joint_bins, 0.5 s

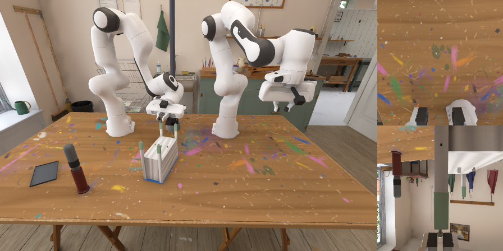R joints 64 0 15 151 -77 77 -30, 307 -32 220, 91 -26 -31, 28 96 0, 6. L joints -44 -30 23 146 13 62 -30, 430 491 330, 1 0 -100, 0 -100 0, 27. Camera 1107 108 591, -89 0 -45, -1 100 1

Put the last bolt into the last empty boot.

132 145 132 123 120 155 143 0 128 128 128 128 128 128 128 87
